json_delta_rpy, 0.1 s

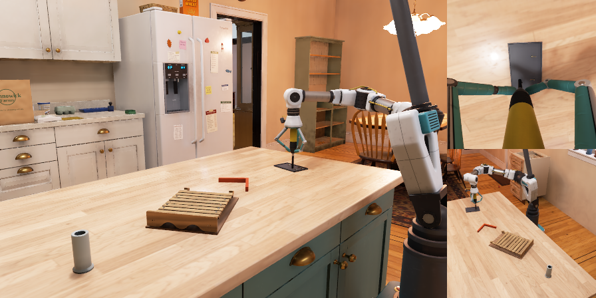R 653 -154 69, -1 -4 -100, -72 -70 3, 20, tips 0 -17 166, 13 7 166, -15 8 166. Base. Camera -243 1280 446, 68 -71 -20, -72 -69 -1

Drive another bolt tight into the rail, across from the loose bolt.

{"arm": {"rotation": {"roll": -0.2, "pitch": 0.1, "yaw": -8.8}, "grip": 0.03}}
